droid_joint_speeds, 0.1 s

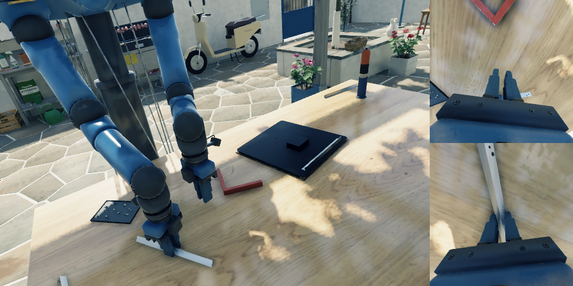R joints -12 45 34 0 -79 -23, 657 -91 772, 0 0 -100, -57 82 0, 19. L joints -18 34 67 0 -101 -60, 607 49 843, 0 0 -100, 98 22 0, 15. Torso joints 656. Base. Camera 1180 -143 1342, -80 35 -49, 48 86 -16

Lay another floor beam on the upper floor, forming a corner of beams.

[0.00, -0.02, 0.06, 0.00, -0.05, 0.00, 0.83, 0.00, 0.01, -0.03, 0.00, 0.01, 0.00, 0.84, 0.000, 0.000, 0.000, 0.00]
